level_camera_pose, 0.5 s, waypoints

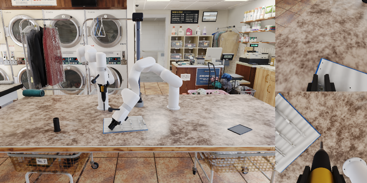R -272 380 1420, 2 100 0, -82 1 57, 35. L -180 583 1189, -61 71 -35, -49 0 87, 10. Camera 627, 0 27 96, 100 0 0
R432595605502600500418501557035 L455646547439571465451500587010

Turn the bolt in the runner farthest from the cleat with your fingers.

R432595605501600500418500557000 L455646547439571465451500587000
